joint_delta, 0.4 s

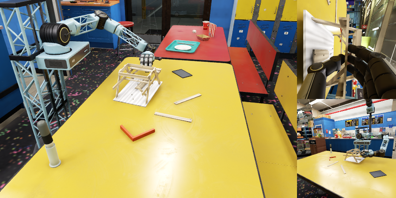R joints -81 88 -62 95 -2 71 120, 598 154 137, 6 -99 -11, -3 -11 99, 1, tips 0 -14 176, 30 10 178, 0 10 179, -30 11 178. Torso joints 507. Base. Camera 825 -1326 729, -12 86 -49, 99 14 -1

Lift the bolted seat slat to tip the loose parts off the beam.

R494462488539508464492499t500512495i500494498m500494497r500496498 B500500500
